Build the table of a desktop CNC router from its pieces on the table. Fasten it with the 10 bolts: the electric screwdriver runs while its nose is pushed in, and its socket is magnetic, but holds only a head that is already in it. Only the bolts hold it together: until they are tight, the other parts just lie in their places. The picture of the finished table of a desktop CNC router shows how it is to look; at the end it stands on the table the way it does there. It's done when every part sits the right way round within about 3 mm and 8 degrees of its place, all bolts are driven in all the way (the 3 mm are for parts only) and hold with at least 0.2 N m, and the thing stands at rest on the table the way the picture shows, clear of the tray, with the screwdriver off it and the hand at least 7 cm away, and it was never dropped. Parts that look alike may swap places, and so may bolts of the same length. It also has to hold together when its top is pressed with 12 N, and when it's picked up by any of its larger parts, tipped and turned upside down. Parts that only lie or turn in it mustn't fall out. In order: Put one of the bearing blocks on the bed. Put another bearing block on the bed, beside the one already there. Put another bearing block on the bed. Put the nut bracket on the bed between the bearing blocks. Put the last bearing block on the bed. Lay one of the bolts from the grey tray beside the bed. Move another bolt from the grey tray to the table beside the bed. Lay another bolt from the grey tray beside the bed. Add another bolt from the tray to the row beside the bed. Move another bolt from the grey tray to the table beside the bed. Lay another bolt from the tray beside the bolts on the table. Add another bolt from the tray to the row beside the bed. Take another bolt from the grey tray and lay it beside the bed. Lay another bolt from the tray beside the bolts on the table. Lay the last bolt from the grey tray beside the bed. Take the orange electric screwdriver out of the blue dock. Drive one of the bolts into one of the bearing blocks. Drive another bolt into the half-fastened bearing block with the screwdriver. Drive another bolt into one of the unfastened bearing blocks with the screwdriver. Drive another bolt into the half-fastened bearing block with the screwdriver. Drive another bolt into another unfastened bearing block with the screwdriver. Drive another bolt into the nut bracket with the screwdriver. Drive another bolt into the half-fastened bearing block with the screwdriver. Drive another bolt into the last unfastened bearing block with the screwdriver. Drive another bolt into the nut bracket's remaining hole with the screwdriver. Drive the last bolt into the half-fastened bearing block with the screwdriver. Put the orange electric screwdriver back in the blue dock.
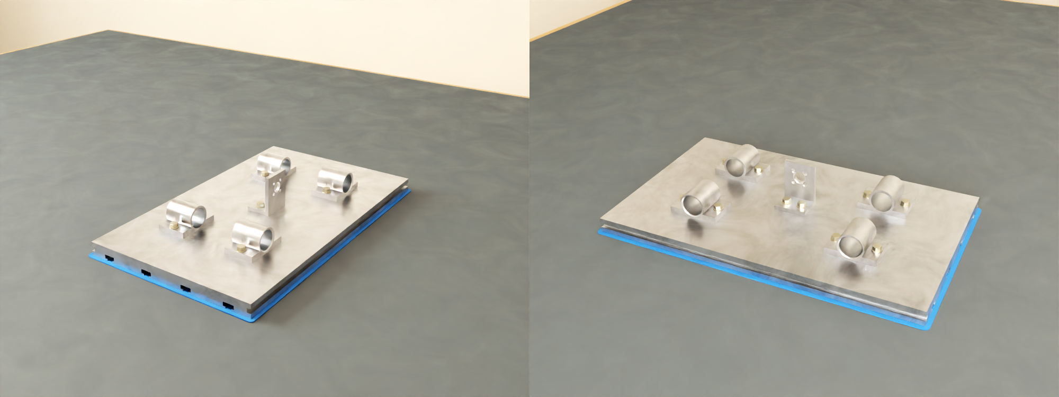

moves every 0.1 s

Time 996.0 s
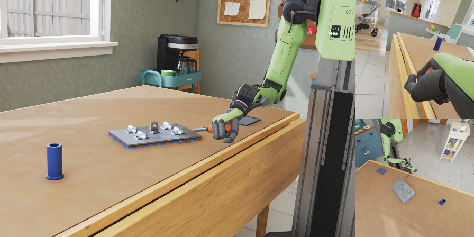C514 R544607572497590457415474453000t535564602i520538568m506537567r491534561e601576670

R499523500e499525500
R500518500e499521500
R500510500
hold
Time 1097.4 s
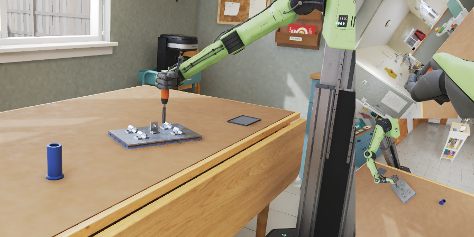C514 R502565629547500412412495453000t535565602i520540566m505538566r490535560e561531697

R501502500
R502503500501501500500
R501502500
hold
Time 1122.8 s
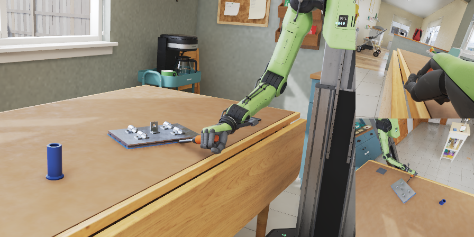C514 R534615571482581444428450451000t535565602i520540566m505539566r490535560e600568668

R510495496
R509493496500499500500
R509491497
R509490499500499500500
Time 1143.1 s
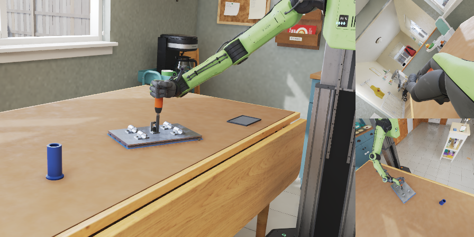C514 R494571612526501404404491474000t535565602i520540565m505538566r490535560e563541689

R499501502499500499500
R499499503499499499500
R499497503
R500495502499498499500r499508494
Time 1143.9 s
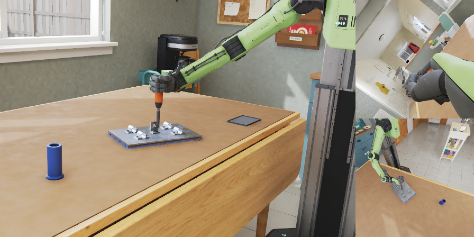C514 R495565613532499405406492468000t535565602i520540566m505538566r490535560e562538691

R503485497501495500500
R504484497500495500500
R506488495501496501500
R509498490502498503500
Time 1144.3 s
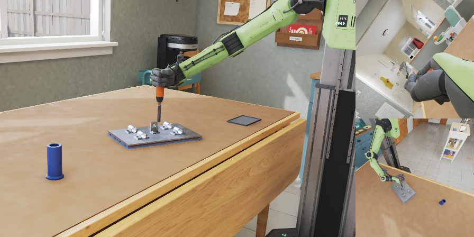C514 R497560611538500408408492462000t535565602i520540566m505538566r490535560e560534693

R512508486504501505500i500508492
R515514482505502507500
R518514477506503509500
R520512471506504512500
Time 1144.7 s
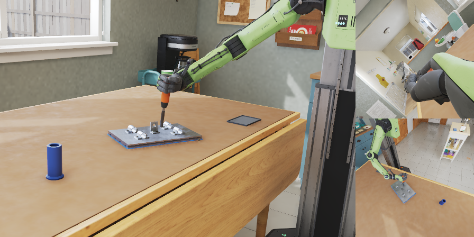C514 R504566603534510407408484465000t535565602i520540566m505538566r490535560e563537694

R521509466507505514500i501508492
R520504462507506514500m500508494
R519498460507507515500
R516492459508507515500
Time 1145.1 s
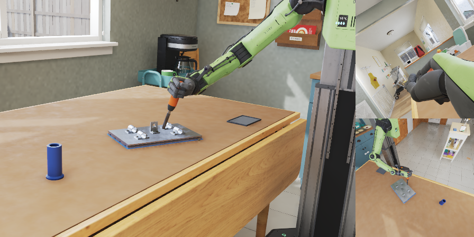C514 R512568587522524405410467471000t535565602i520540566m505539566r490535560e568544691

R512489461508509513500
R508492465509510512500
R507498471511510510500i502508492
R507506477513510507500r500508494
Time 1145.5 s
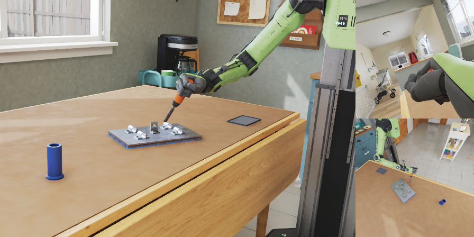C514 R515566573503539408413455479000t535565602i520540566m505539566r490535560e574552684

R508514482514509505500m500507493
R511522487516508503500
R514527490517507501500
R517531494517505499500
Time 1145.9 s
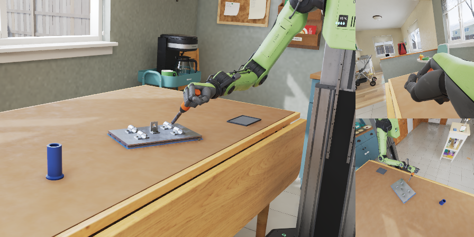C514 R520577567491559420412457479000t535565602i521540566m506538566r491535560e582560676

R520533498517503498500
R524534501518502497500r499508494
R526534503517501496500
R527534503516500495500i500507492
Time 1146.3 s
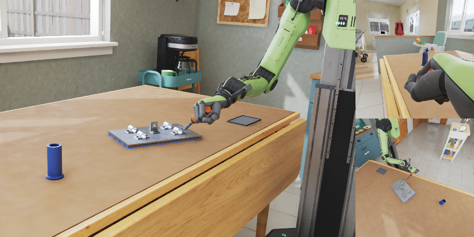C514 R529593569492577436410467472000t535565602i521540566m506538566r491535560e591565671

R526532504515499495500
R525529505514498495500
R523525506512498495500
R521521505511498496500
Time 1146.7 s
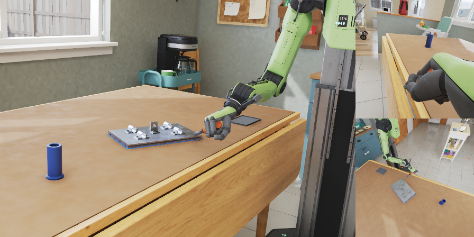C514 R539605572498588452409479464000t535565602i520540566m506538566r491535560e600568668

R518518505509498497500
R516515504508498497500
R512511503506498497500
R506504501r498508494
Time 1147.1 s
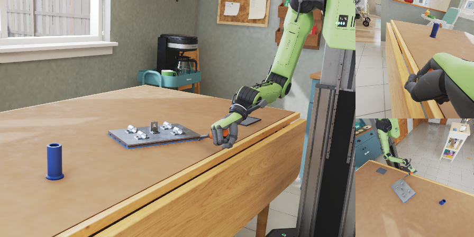C514 R546611574503592460409486460000t535565602i520540566m506538566r491535560e604569667

hold
R500499500501500500500
hold
Ri501507491
R499499501
Rr500508494
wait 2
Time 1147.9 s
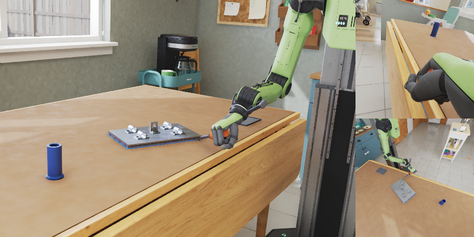C514 R546612574503592461409486460000t535565602i520540565m506538566r490536560e605569667

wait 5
Ri502507492
hold
hold
hold
hold
Ri501508492
Rm499507493
Ri500508492
hold
hold
hold
hold
Rm500507493
hold
Rr498507493
hold
hold
hold
Rm501507493
Rr500508494
hold
hold
hold
hold
Rm499507493
Ri502508492
hold
R499497500
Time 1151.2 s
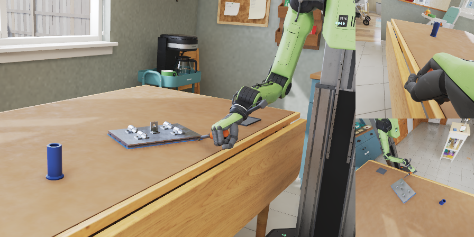C514 R546612574503592461409486460000t535565602i521540565m505538566r491535560e605569667

R499492500e499493500
R500484501e500484501
R500478501e500477501
R500476501i501508492e499476500
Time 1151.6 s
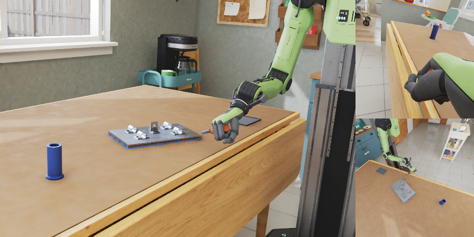C514 R546606574503592461409486460000t535565602i521540565m505538566r491535560e605563667

R499478500e499478500
R499485500i500508492
hold
R499498501
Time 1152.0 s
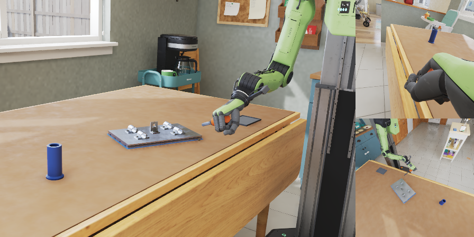C514 R546600574503592461409486460000t535565602i520540565m505538566r491535560e604558667

hold
hold
hold
Rr498508494
B501500500
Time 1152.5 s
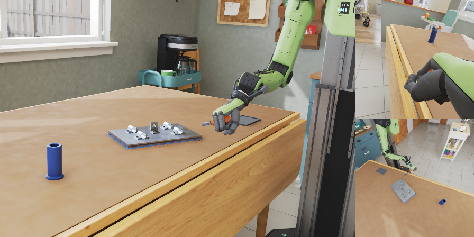C514 R546600574503592461409486460000t535565602i520540565m505538566r490536560e604558667

B506500500
B514500500
Rm501508493 B524500500
Rr500508494 B533500499
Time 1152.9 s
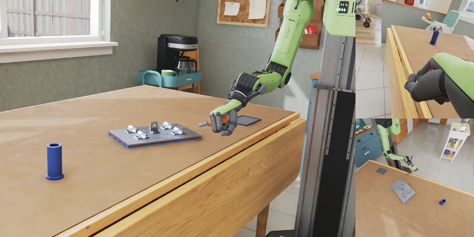C514 R542599568503592461409486460000t535565602i520540565m506538566r490536560e601558662

R498500499 B542500498
R498500501i502508492 B549500498
B555500499
R499500500 B560500500
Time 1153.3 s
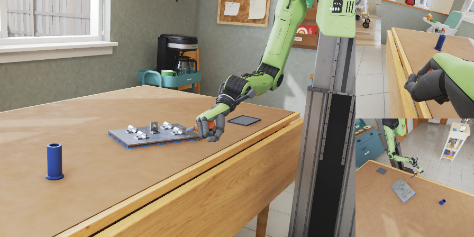C514 R530599550503592461409486460000t535565602i521540566m506538566r491536560e590558645

R500499498m499508493 B565500500
B568500500
B570500501
B570500501
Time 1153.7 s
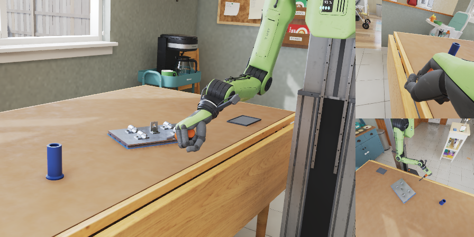C514 R516600528503592461409486460000t535565602i521540566m505538566r491536560e574558621

Ri500508492 B570500501
B567500500
B564500501
B560500501
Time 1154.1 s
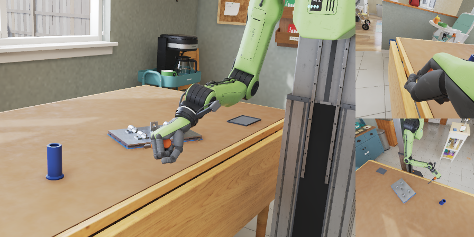C514 R498600500504592461409486460000t535565602i520540566m505538566r491536560e558558596

B555500501
B548500500
B541500500
B532500500
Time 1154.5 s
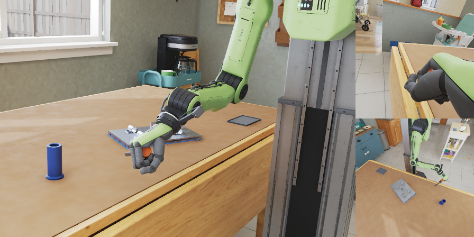C514 R487600484504592461410487460000t535565602i520540566m505538566r491536560e546558579

R500498502 B524500500
B514500500
Rr498507494 B506500499
R499498505i502507492 B500500492
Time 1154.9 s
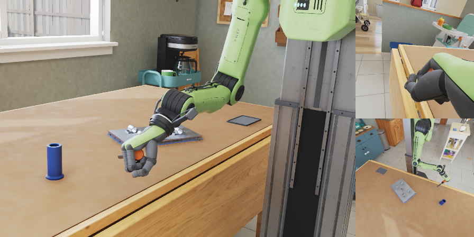C514 R484600480503592461409487460000t535565602i520540566m505538566r490536560e542558573

R495498511500502500500 B499500479
R490498519500504500500 B500500464
R487499525500505500500 B500500450
R488500527501505500500r500508494 B500500440
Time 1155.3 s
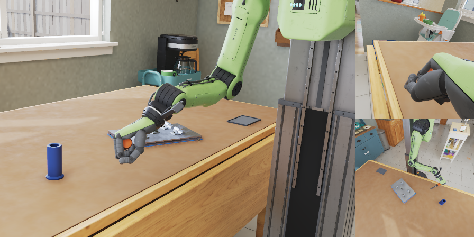C514 R473600503497592461404487477000t535565602i521540566m505538566r490535560e542556585

R491498526501505500500 B500500432
R494498522500504500500 B500500427
R496498515500503500500i500508492 B500500426
R498498508 B500500429
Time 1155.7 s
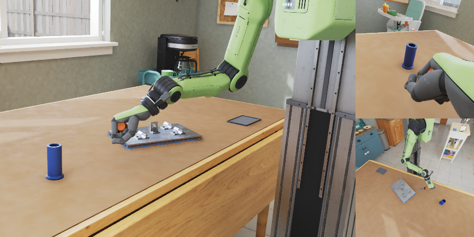C514 R465599540487592462401487503000t535565602i520540566m505538566r490536560e550553605

R499498501m500507493 B500500435
R499499494501499500500 B500500443
R499499487501498500500 B500500454
R498499480502496501500r499507493 B500500468
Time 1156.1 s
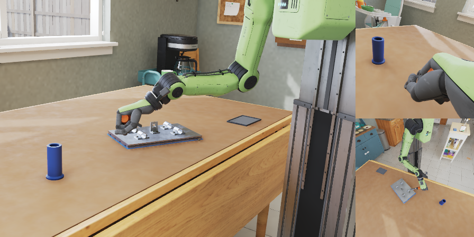C514 R465599558482592464402487517000t535565602i520540566m505538566r490536560e560554611

R498499474502495501500 B500500483
R498499471501495500500
R499499473501495500500
R499499481501496500500
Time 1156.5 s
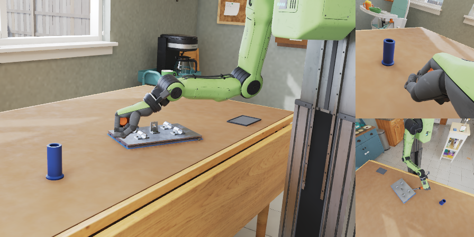C514 R465599549483592465402486511000t535565602i520540565m505538566r490535560e561557602

R500499490
R500499496
R500499499i502507492r499508494
Rm501508494
hold
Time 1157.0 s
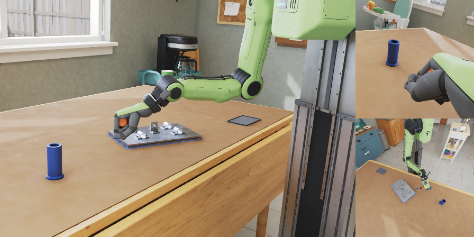C514 R465599547484592464401486510000t535565602i521540565m506538566r490535560e561558599

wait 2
R500499500
Ri500508492m499507493
hold
R502499501500499502500
R504499500498499504500
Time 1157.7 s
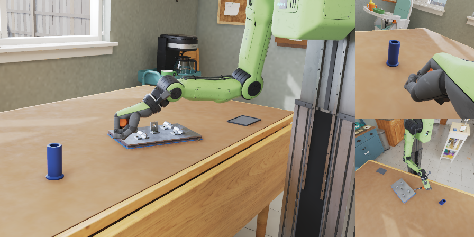C514 R465599547483592464402485509000t535565602i520540565m505538566r490536560e562558599

R509498500497498506500
R513498501496497508500
R518498502495495510500
R525498503494494512500
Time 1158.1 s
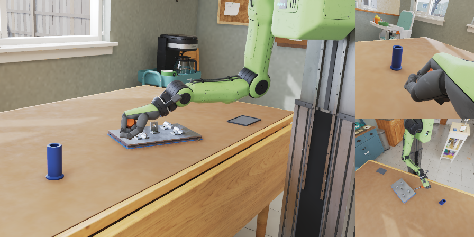C514 R470599547475586456403475506000t535565602i520540565m505538566r490536560e569557604

R535500505495493512500
R544502506496492512500
R549503508498492511500
R551504510499492510500
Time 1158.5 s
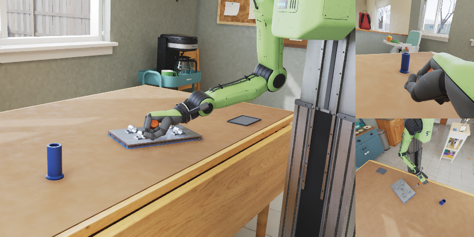C514 R487599549467578447409459497000t535565602i520540565m505538566r490536560e585552612

R551505512501493508500
R549506515503494506500
R548507516504495504500
R548508517505496503500i502507492
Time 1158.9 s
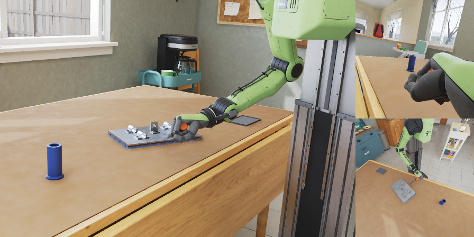C514 R508602556464576446414451488000t535565602i520540565m505538566r490535560e600543619

R546508517505496502500
R542509517506496502500r500508494
R537510517506497501500
R532512516506498500500
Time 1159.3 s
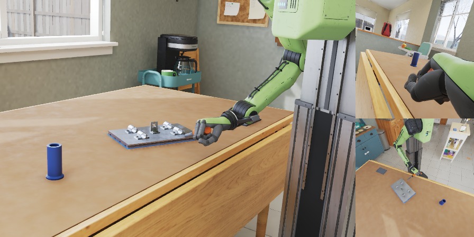C514 R524606563464578449416449481000t535565602i521540565m505538566r491535560e610535622

R527512514506499499500
R523511512505499498500
R520510511504499498500i500508492r499508494
R517510510503499499500
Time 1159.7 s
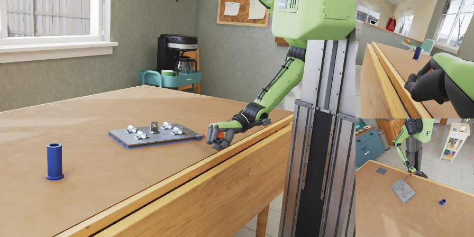C514 R536611570466582454416452475000t535565602i521540565m505538566r491536560e614531624

R511507506503500499500
hold
R501500500
hold
hold
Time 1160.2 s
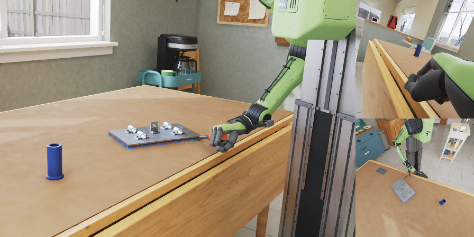C514 R539613572467584456416453474000t535565602i520540565m505538566r491536560e615530624

hold
Rr498508494
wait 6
Rr500508494
Ri502507492
hold
hold
hold
hold
R501502500
R501504502502500498500i500508492
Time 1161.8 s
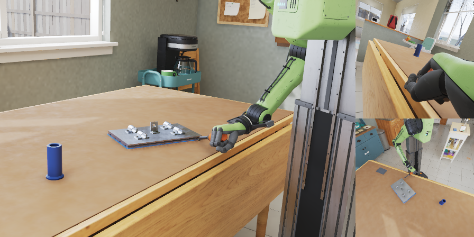C514 R539614572467584456415453474000t535565602i521540565m505538566r491536560e615530624

R500505502
R500505501
R500505500501501499500
R499504499m501507493
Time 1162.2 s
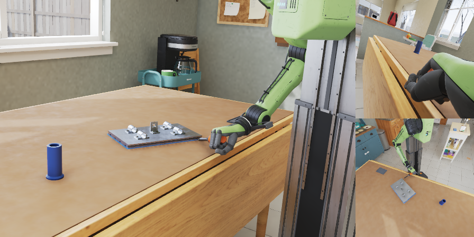C514 R539616573469585457414456474000t535565602i520540565m505538566r491536560e614531624

R499503499
R500502500
R500501501r498508495
R500501501
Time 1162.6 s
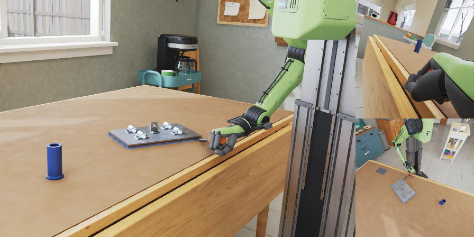C514 R539617574469585457414456474000t535565602i520540565m506538566r490536560e613531624

R500501501m499507493
Rr499508494
R500500501
hold
hold
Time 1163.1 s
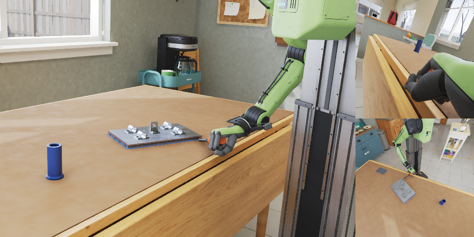C514 R539617574469585458414456473000t535565602i521540565m505538566r490536560e613532624

Ri502507492
R500499500500500500500
Rr500508494
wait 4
Ri500508492
hold
R501500499
R501500500
R501500502
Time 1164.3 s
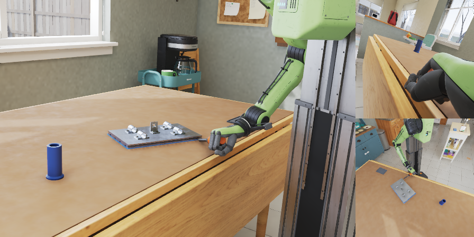C514 R539617574469585458414456473000t535565602i520540565m505538566r491536560e613531624

R500500503
R500500501500500500500r499508494
R500500500
hold
Rm501508494
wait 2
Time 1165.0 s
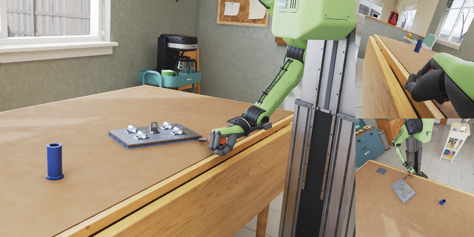C514 R539617575469585458415456473000t535565602i520540566m506539566r490536560e613531625

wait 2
Ri502507492m500507493
hold
Rm499507493
R500499499
R500499498
R500499499
Ri500508492
